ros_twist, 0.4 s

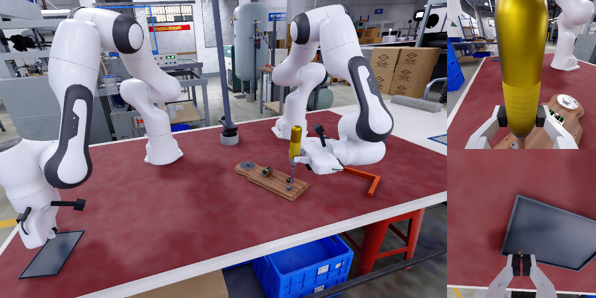R 483 -698 37, 0 1 -100, 99 11 0, 3. L 509 81 148, -26 -96 1, -96 26 0, 33. Camera 1099 -321 519, -87 22 -44, 28 96 -6

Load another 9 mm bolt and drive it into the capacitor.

right_twist: {linear: {x: -0.005, y: 0.132, z: 0.015}, angular: {x: 0.42, y: -0.01, z: -0.04}}
right_gripper: {position: 0.005}
left_twist: {linear: {x: 0.000, y: 0.000, z: 0.000}, angular: {x: 0.00, y: 0.00, z: 0.00}}
left_gripper: {position: 0.000}
